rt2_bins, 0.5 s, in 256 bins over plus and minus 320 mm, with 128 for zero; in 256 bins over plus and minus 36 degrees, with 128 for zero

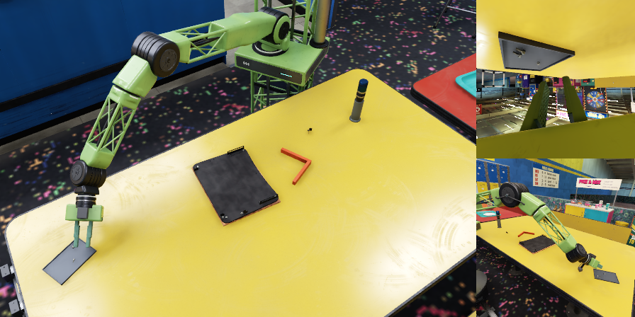R 1265 -100 809, 76 37 -53, -53 83 -19, 26. Base. Camera 1611 707 1971, -58 -34 -73, -48 88 -3

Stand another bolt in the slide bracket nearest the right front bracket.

0 139 121 120 165 133 98 192 128 128 128
